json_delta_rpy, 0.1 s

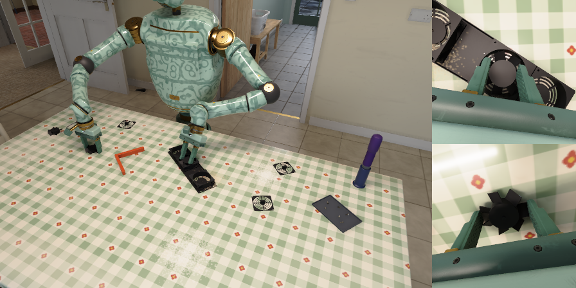R 542 -210 13, 0 0 -100, 1 -100 0, 68. L 450 231 35, 49 -10 -87, -25 -97 -3, 41. Base. Camera 1301 755 821, -74 -34 -58, -42 91 1

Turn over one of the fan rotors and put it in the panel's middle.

{"right": {"grip": 0.59}, "left": {"position": {"x": 0.2, "y": 0.3, "z": 0.0}, "rotation": {"roll": -0.1, "pitch": -0.4, "yaw": -0.3}, "grip": 0.32}}
